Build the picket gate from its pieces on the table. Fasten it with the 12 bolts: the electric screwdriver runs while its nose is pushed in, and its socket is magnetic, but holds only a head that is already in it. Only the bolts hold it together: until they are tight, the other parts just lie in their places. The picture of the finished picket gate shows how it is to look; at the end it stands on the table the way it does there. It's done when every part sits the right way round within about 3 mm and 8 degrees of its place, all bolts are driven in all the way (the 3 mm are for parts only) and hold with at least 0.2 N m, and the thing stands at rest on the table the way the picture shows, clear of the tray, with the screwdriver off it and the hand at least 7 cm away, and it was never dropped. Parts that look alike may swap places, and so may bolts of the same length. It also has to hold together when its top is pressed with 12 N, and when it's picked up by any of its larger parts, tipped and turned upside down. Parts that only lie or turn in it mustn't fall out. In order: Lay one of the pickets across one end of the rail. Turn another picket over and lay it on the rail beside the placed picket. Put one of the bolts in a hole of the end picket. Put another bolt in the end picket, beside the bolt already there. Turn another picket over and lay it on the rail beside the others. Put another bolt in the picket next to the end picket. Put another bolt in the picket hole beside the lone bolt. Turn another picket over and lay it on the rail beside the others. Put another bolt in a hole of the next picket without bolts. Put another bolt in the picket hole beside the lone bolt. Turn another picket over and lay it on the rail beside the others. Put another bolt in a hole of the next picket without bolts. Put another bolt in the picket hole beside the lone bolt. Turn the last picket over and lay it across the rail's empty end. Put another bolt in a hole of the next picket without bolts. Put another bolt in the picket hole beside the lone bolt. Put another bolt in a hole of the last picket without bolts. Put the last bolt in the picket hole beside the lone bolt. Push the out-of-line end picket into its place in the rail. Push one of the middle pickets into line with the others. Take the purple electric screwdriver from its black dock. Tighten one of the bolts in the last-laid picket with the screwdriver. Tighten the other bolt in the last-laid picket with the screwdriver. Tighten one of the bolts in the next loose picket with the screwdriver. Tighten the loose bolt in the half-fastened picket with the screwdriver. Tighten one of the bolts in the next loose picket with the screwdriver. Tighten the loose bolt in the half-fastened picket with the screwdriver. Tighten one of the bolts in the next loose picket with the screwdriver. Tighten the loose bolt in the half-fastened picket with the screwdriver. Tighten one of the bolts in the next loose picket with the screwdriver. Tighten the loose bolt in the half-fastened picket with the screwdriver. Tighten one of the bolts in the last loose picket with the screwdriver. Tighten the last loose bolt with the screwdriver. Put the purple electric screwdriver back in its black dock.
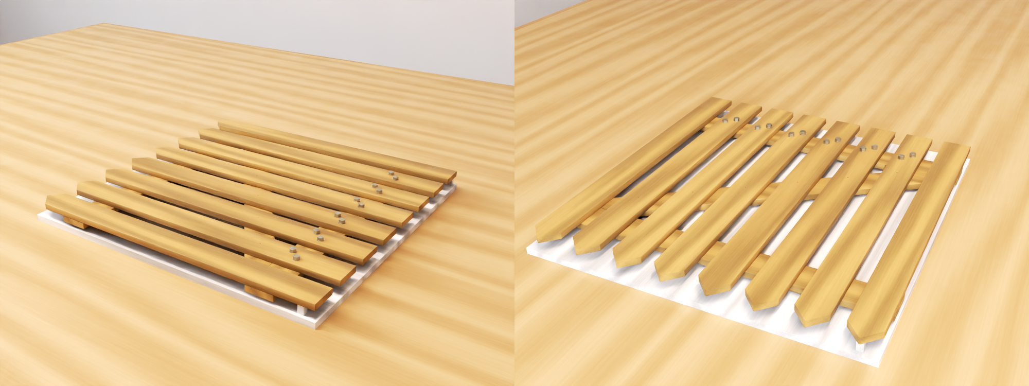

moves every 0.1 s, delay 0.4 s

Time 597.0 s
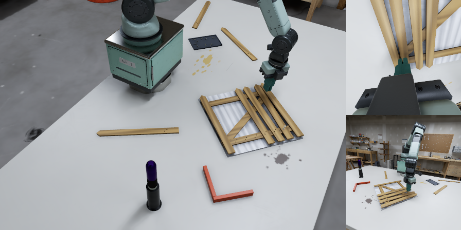C546 R591725505492600505404494472002e550603527

R498509503
hold
R500501500
hold
hold
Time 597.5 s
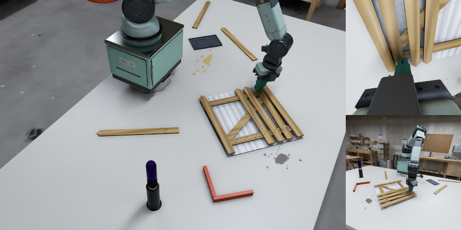C546 R586732511484598508405488471002e552608528

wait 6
R500501500
hold
R500502500
hold
R500502500
hold
